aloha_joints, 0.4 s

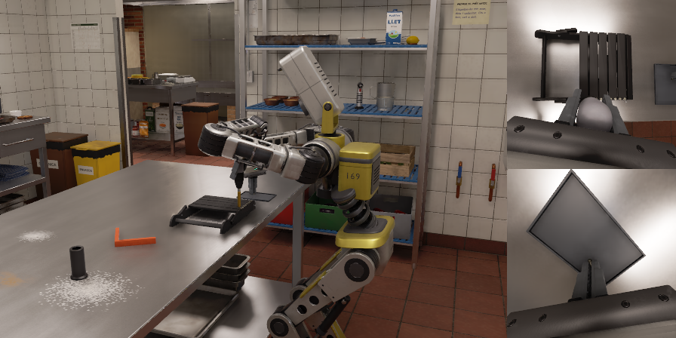R joints 81 54 -87 102 -97 87 -101, 448 -252 16, 1 -1 -100, 51 86 0, 3. L joints 111 33 -89 129 -94 87 -92, 369 64 175, 42 -7 -90, -17 -99 0, 34. Torso joints 278. Base. Camera -442 1716 653, 40 -89 -24, -91 -41 -1
[1.931, 0.575, -1.555, 2.257, -1.646, 1.516, -1.613, 0.31, 1.417, 0.940, -1.526, 1.785, -1.696, 1.513, -1.761, 0.03, 0.278, 0.000, 0.000, 0.000]

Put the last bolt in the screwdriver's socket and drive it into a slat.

[1.932, 0.575, -1.553, 2.257, -1.643, 1.517, -1.614, 0.22, 1.416, 0.940, -1.526, 1.784, -1.697, 1.511, -1.761, 0.00, 0.278, 0.000, 0.000, 0.000]
